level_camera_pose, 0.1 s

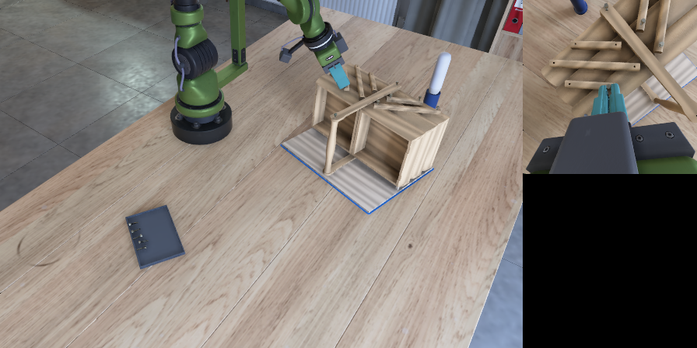R 199 580 934, 50 86 9, 15 1 -99, 6. Camera 1533, 0 69 72, 100 -1 0
R550645484550586509515501401006

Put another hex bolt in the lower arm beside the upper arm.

R550645484549587509515501401000
